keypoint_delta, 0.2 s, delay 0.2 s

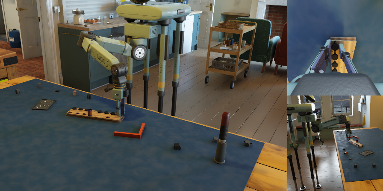R -118 671 1424, 0 100 0, -24 -1 -97, 21. Base. Camera 707, 1 37 93, 100 -2 0

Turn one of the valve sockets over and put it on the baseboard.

R501500500504500514496500485 B500500500
